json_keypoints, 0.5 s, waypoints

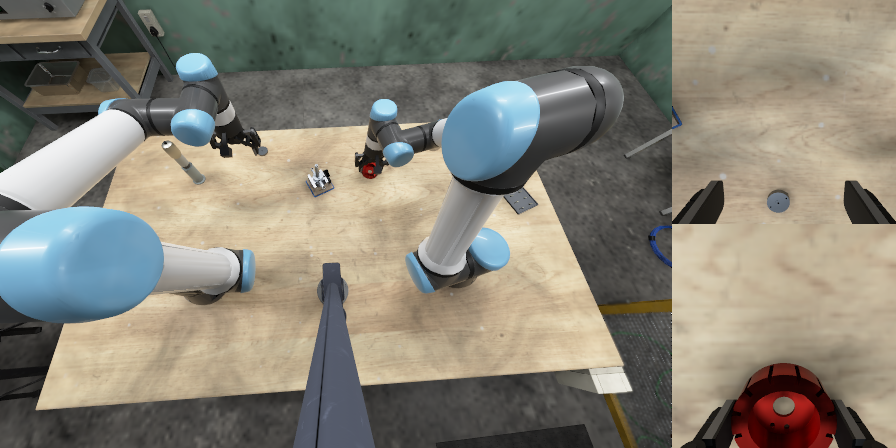R 465 -178 25, -1 1 -100, 0 100 1, 68. L 439 271 191, 0 0 -100, 0 100 0, 85. Camera -103 -4 839, 38 -2 -92, -6 -100 0
{"right": {"points": [465.9, -179.3, 144.5, 465.1, -222.5, 24.2, 464.7, -134.3, 24.9]}, "left": {"points": [438.6, 271.3, 311.4, 438.4, 324.0, 191.3, 438.7, 218.6, 191.4]}}

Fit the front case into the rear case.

{"right": {"points": [465.9, -179.5, 144.5, 465.0, -231.1, 24.1, 464.7, -125.7, 25.0]}, "left": {"points": [438.6, 271.2, 311.3, 438.3, 323.9, 191.3, 438.6, 218.5, 191.3]}}
